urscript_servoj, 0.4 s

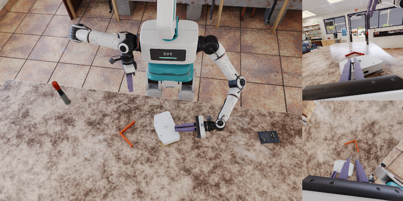R joints 149 56 -110 137 -66 84 143, 337 -200 1089, 34 0 -94, -86 -39 -32, 21. L joints 21 41 -38 84 -47 59 -94, 457 74 854, 11 -99 -11, -99 -12 5, 11. Torso joints 340. Base. Camera 1091 85 2176, -53 -12 -84, -11 99 -7
servoj([2.5959, 0.9739, -1.9171, 2.3839, -1.1545, 1.4631, 2.4903]) # right
rq_move(212) # right
servoj([0.3699, 0.7104, -0.6589, 1.4723, -0.8163, 1.0320, -1.6379]) # left
rq_move(234) # left
set_torso([0.340])
set_base([0.000, 0.000, 0.0000])

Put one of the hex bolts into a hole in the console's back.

servoj([0.3621, 0.7001, -0.6560, 1.4523, -0.8100, 1.0436, -1.6565]) # left
rq_move(255) # left
set_base([0.000, 0.000, 0.0002])
